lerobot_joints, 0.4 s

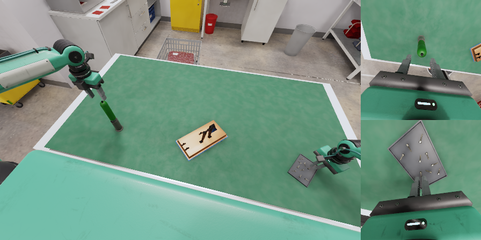R joints 75 67 -119 78 -87 47 -111, 508 -576 36, 0 -1 -100, 84 55 0, 7. L joints 70 79 -77 106 85 -85 26, 500 494 281, 0 -1 -100, 0 -100 1, 52. Torso joints 751. Base. Camera 125 17 772, 56 13 -82, 23 -97 0
{"right_j1.pos": 75.3, "right_j2.pos": 66.8, "right_j3.pos": -119.3, "right_j4.pos": 78.3, "right_j5.pos": -87.5, "right_j6.pos": 46.9, "right_j7.pos": -110.8, "right_grip.pos": 6, "left_j1.pos": 70.4, "left_j2.pos": 79.5, "left_j3.pos": -77.0, "left_j4.pos": 105.8, "left_j5.pos": 85.4, "left_j6.pos": -84.8, "left_j7.pos": 25.8, "left_grip.pos": 47, "t1.pos": 751.4, "forward.pos": 0.0, "left.pos": 0.0, "turn_left.pos": 0.0}

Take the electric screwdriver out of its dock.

{"right_j1.pos": 75.4, "right_j2.pos": 66.9, "right_j3.pos": -119.3, "right_j4.pos": 78.5, "right_j5.pos": -87.5, "right_j6.pos": 47.0, "right_j7.pos": -110.7, "right_grip.pos": 8, "left_j1.pos": 70.0, "left_j2.pos": 78.3, "left_j3.pos": -82.5, "left_j4.pos": 105.3, "left_j5.pos": 82.5, "left_j6.pos": -79.0, "left_j7.pos": 27.2, "left_grip.pos": 47, "t1.pos": 750.0, "forward.pos": 0.0, "left.pos": 0.0, "turn_left.pos": 0.0}
